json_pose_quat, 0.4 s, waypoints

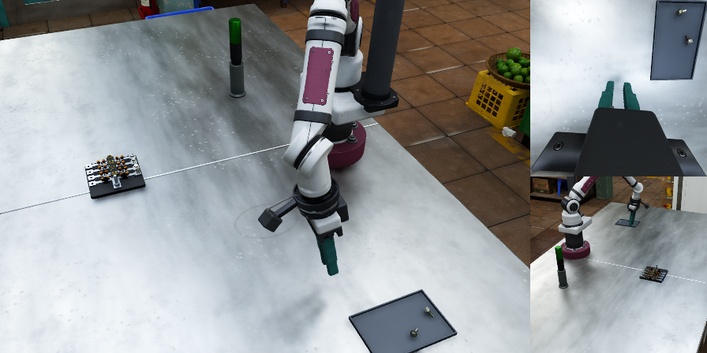R 199 376 63, -19 6 -98, 9 100 4, 16. Camera 518 875 728, -29 -72 -63, -93 37 0
{"arm": {"position": [0.199, 0.376, 0.063], "rotation": [0.099, -0.040, -0.994, -0.026], "gripper": 0.016}}

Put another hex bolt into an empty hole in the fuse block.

{"arm": {"position": [0.137, 0.487, 0.047], "rotation": [0.091, 0.198, -0.976, 0.010]}}
